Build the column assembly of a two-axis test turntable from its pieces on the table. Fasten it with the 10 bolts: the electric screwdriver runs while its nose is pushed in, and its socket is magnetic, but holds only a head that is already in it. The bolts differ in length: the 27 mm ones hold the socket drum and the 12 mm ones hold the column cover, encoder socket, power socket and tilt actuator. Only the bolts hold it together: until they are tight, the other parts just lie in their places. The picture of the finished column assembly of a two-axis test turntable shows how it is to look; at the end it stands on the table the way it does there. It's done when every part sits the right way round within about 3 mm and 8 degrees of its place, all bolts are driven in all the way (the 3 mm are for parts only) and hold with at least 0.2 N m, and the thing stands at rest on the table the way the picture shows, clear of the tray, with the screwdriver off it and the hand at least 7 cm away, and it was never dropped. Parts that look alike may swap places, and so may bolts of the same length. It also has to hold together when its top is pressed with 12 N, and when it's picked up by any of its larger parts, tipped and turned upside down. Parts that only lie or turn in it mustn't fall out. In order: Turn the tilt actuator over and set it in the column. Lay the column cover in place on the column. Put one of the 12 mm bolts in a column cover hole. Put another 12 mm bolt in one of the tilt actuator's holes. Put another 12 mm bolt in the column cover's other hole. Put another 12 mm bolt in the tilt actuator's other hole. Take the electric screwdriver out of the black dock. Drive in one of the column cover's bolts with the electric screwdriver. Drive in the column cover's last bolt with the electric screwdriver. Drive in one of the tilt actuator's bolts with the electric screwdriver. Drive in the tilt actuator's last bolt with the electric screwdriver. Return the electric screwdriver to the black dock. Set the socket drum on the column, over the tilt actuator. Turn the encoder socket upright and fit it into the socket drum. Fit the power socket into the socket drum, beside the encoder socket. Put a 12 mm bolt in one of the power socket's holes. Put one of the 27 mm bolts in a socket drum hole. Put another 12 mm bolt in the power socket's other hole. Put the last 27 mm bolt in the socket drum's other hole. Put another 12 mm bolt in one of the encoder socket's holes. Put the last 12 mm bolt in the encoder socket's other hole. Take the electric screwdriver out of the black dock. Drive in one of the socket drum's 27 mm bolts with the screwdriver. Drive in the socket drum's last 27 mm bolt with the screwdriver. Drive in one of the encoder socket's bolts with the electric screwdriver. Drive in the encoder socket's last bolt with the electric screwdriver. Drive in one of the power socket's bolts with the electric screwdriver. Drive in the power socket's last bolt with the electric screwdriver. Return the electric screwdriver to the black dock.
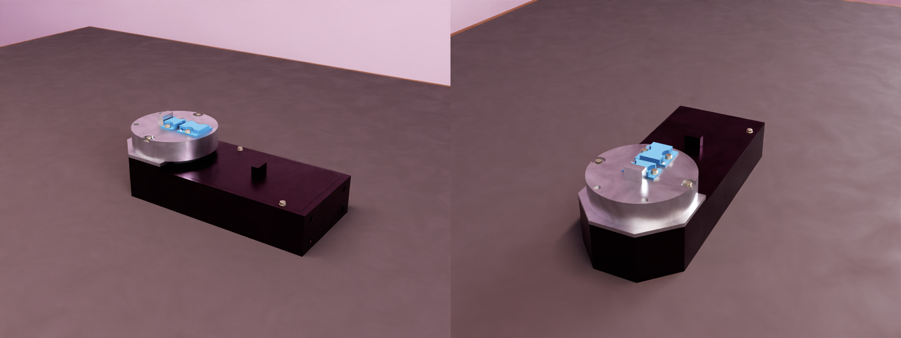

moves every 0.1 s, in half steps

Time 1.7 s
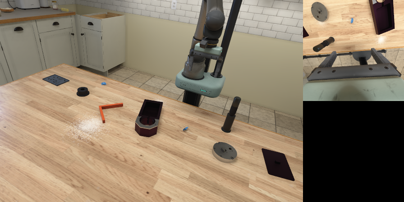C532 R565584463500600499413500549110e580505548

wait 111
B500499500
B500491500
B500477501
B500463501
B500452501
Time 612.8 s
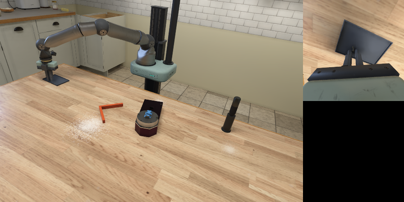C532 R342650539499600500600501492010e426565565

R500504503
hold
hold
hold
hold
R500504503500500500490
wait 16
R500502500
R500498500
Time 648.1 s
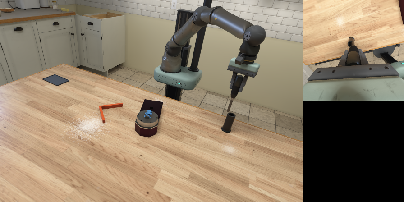C532 R600592443500600499423501564031e567532527

R410502492
R407502489
R412504488
R410502487
R406498487
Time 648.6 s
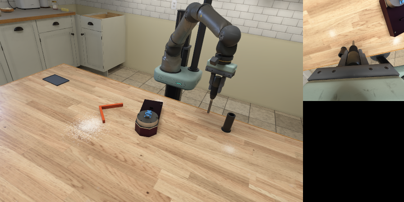C532 R573593440500600499423501564031e556529527

R402498488
R400500489
R401504491
R405506493
R406504490
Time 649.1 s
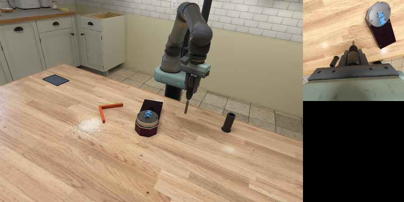C532 R546594437500600499423501564031e544530526

R405502486
R405502486
R408500486
R422500488
R440506490
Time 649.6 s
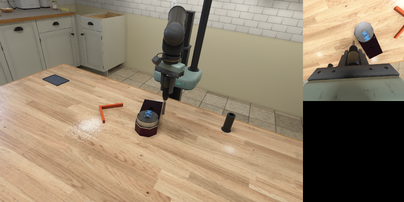C532 R520595433500600499423501564031e533536521

R462508496
R480506497
R494504499
hold
R500498500
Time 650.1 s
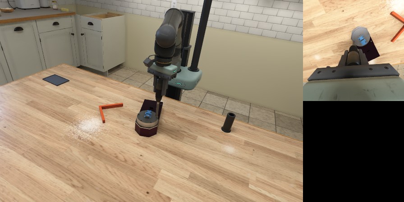C532 R515597432500600499423501564031e531538520

hold
hold
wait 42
R500500503
R501504504
R503504508
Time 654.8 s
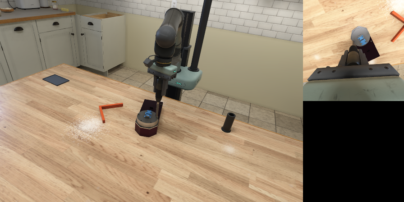C532 R515597433500600499423501564031e531538520

R505504506
R505506506
R503508508
R503506508
R502506503
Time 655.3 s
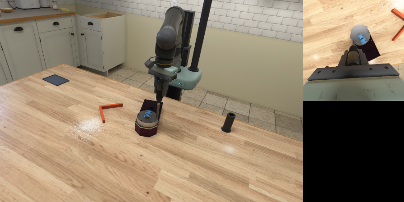C532 R516600435500600499423501564031e531535522

R501508502
R501508502
R500506500
R500506500
R500510500
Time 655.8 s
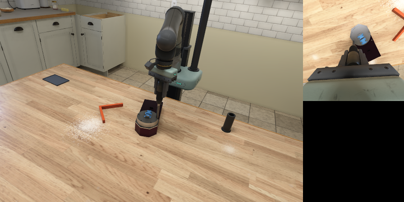C532 R516601435500600499423501564031e531535522

R500510500
R502510499
R502510499
R500510497
hold
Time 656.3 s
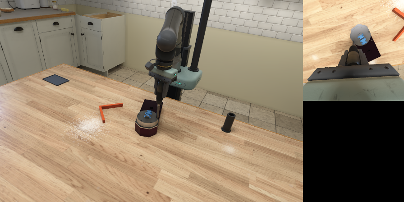C532 R516602435500600499423500564031e532535522

hold
hold
hold
hold
hold
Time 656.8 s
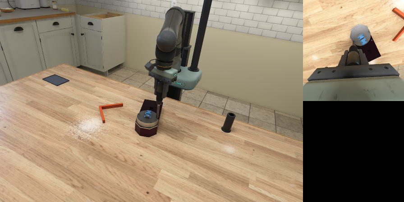C532 R516602435500600499423500564031e531536522

hold
R502510499
R500512500
hold
hold
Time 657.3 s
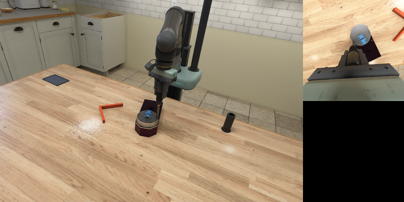C532 R516602435500600499423501564031e531535522

hold
hold
hold
hold
hold
